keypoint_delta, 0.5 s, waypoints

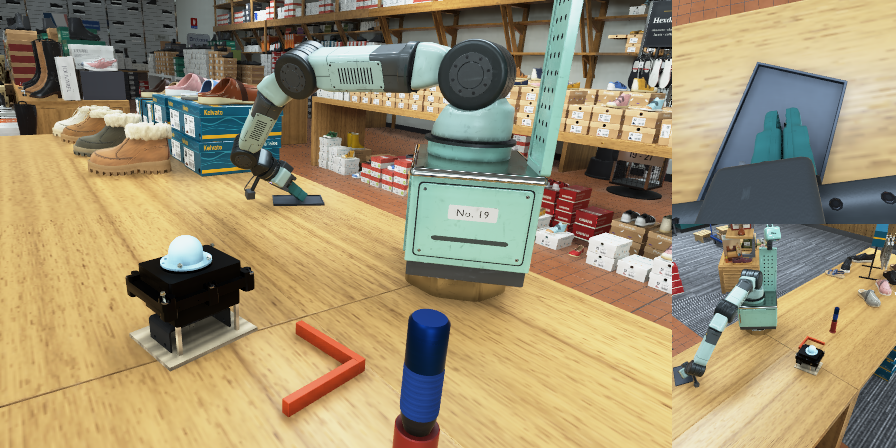R -91 367 1337, 63 64 44, 58 0 -82, 6. Camera 389, 1 32 95, 100 -4 0

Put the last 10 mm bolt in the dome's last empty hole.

R500447500502500495497500503
